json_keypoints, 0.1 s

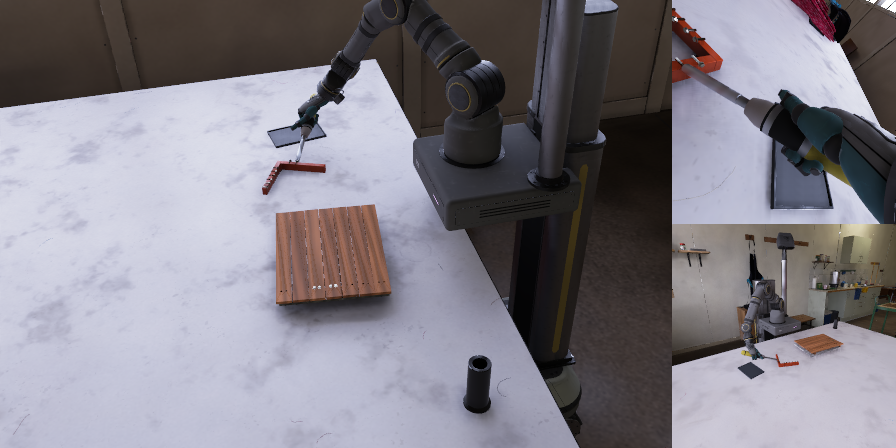R 387 -381 788, 1 10 -99, 95 -33 -3, 0, tips 57 80 65, 18 26 65, 4 24 53. Base. Camera 575 1418 1802, -10 -80 -59, -98 18 -6
{"arm": {"points": [386.2, -393.6, 907.0, 377.7, -378.1, 787.9, 396.6, -384.6, 787.4], "thumb": [57.1, 79.7, 65.3], "index": [17.7, 25.6, 64.8], "middle": [4.0, 23.6, 52.5]}, "base": [0.0, 0.0, 0.000]}

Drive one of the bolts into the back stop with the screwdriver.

{"arm": {"points": [380.5, -403.8, 889.8, 378.3, -376.0, 772.6, 397.3, -382.5, 772.4], "thumb": [54.5, 80.3, 66.6], "index": [17.5, 25.4, 58.1], "middle": [4.4, 26.6, 48.9]}}
